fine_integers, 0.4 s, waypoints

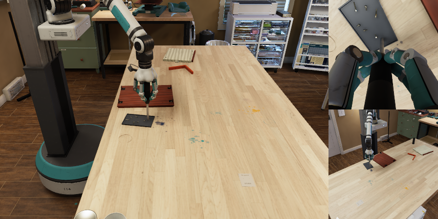R 575 -436 896, 2 -2 -100, 100 -3 2, 25, tips 0 -19 146, 15 -5 146, 10 15 146, -14 20 146, -24 -7 146. Base. Camera 683 -1569 1505, -2 86 -52, 100 2 0
57501,-43596,89621,22292,21722,-80,2493,0,-1862,14578,1526,-452,14595,1034,1500,14593,-1397,2020,14586,-2421,-728,14623,0,0,0

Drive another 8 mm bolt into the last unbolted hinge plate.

57894,-42121,89591,19169,24531,79,1043,100,1117,12305,-1065,245,12892,-1242,-1408,11604,414,-1285,11986,1286,556,11822,11,-12,0
